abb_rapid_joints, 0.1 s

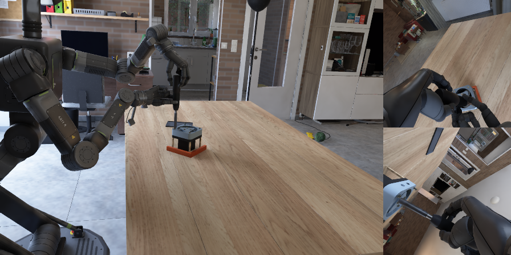R joints 30 7 -47 111 -23 -47 -47, 551 28 228, 97 -24 -3, 24 97 1, 23, tips 14 27 124, 24 65 126, 6 65 125, -10 43 56, -22 42 51. L joints 78 13 -45 88 50 -99 25, 554 25 304, -2 3 -100, -88 48 3, 25, tips 15 -25 124, 24 -64 125, 7 -68 125, -10 -43 56, -22 -42 51. Torso joints 269. Base. Camera 339 -1270 536, 21 93 -31, 98 -20 5
T_ROB_R: MoveAbsJ [30.4,6.8,-46.8,111.0,-23.2,-47.0,-46.9], vmax, fine, tool0;
T_ROB_R: g_MoveTo 22.8;
T_ROB_R: Set_thumb [13.9,27.2,123.9];
T_ROB_R: Set_index [24.2,64.7,125.7];
T_ROB_R: Set_middle [6.2,65.4,124.5];
T_ROB_R: Set_ring [-10.3,43.1,56.1];
T_ROB_R: Set_little [-21.7,41.5,51.2];
T_ROB_L: MoveAbsJ [78.2,12.9,-44.8,88.3,49.7,-98.7,24.7], vmax, fine, tool0;
T_ROB_L: g_MoveTo 25.4;
T_ROB_L: Set_thumb [14.8,-25.3,124.0];
T_ROB_L: Set_index [23.6,-63.9,125.5];
T_ROB_L: Set_middle [6.6,-67.5,124.7];
T_ROB_L: Set_ring [-10.1,-43.4,55.8];
T_ROB_L: Set_little [-21.7,-41.6,51.2];
Set_torso [269.4];
Set_base [0.0,0.0,0.0];

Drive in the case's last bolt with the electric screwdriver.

T_ROB_R: MoveAbsJ [32.2,5.8,-46.8,110.0,-22.2,-47.8,-47.4], vmax, fine, tool0;
T_ROB_R: g_MoveTo 8.0;
T_ROB_R: Set_thumb [18.1,59.0,111.1];
T_ROB_R: Set_index [21.2,47.6,118.7];
T_ROB_R: Set_middle [5.1,45.3,114.5];
T_ROB_R: Set_ring [-10.4,43.4,55.9];
T_ROB_R: Set_little [-21.0,40.7,51.8];
T_ROB_L: MoveAbsJ [79.4,12.9,-44.1,86.8,50.4,-99.0,23.4], vmax, fine, tool0;
T_ROB_L: g_MoveTo 10.6;
T_ROB_L: Set_thumb [16.9,-57.9,111.1];
T_ROB_L: Set_index [21.5,-47.1,119.5];
T_ROB_L: Set_middle [5.7,-50.5,117.7];
T_ROB_L: Set_ring [-10.3,-43.7,55.6];
T_ROB_L: Set_little [-21.1,-40.8,51.8];
Set_base [0.0,0.1,0.0];
